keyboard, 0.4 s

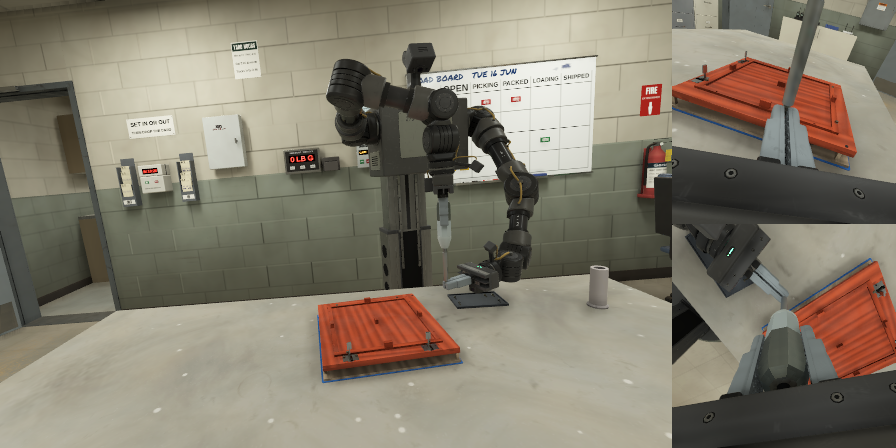R 273 150 824, 0 100 0, -27 0 -96, 34. L 282 333 826, -95 7 -31, -31 0 95, 2. Base. Camera 428, -1 16 99, 100 9 0

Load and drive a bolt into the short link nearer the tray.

R> a1 f4 s1 x10 L> z2
